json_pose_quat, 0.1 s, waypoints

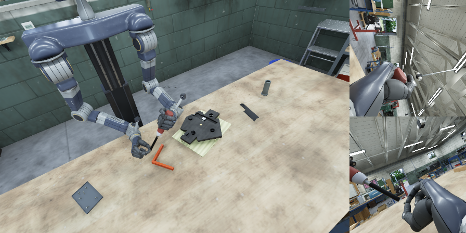R 424 -12 146, 87 46 -19, 50 -75 44, 0, tips 18 39 106, 20 51 107, 6 45 63, -10 43 56, -22 42 51. L 439 66 375, 1 -75 66, -100 0 2, 0, tips 36 -63 102, 20 -35 72, 6 -33 71, -9 -30 66, -22 -30 63. Base. Camera 941 -76 829, -67 30 -68, 50 86 -12
{"right": {"position": [0.424, -0.012, 0.146], "rotation": [0.008, -0.685, -0.355, -0.636], "gripper": 0.000, "thumb": [0.018, 0.039, 0.106], "index": [0.020, 0.051, 0.107], "middle": [0.006, 0.045, 0.063], "ring": [-0.010, 0.043, 0.056], "little": [-0.022, 0.042, 0.051]}, "left": {"position": [0.439, 0.066, 0.375], "rotation": [0.646, 0.297, -0.284, 0.643], "gripper": 0.000, "thumb": [0.036, -0.063, 0.102], "index": [0.020, -0.035, 0.072], "middle": [0.006, -0.033, 0.071], "ring": [-0.009, -0.030, 0.066], "little": [-0.022, -0.030, 0.063]}, "base": [0.000, 0.000, 0.000]}

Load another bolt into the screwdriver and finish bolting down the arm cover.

{"right": {"position": [0.425, -0.007, 0.155], "rotation": [0.004, -0.684, -0.353, -0.639], "thumb": [0.019, 0.042, 0.104], "index": [0.020, 0.047, 0.105], "little": [-0.021, 0.042, 0.051]}, "left": {"position": [0.438, 0.065, 0.376], "rotation": [0.646, 0.298, -0.285, 0.643], "gripper": 0.001, "thumb": [0.034, -0.065, 0.101], "index": [0.021, -0.044, 0.057], "middle": [0.005, -0.045, 0.057], "ring": [-0.010, -0.043, 0.053], "little": [-0.022, -0.040, 0.048]}}
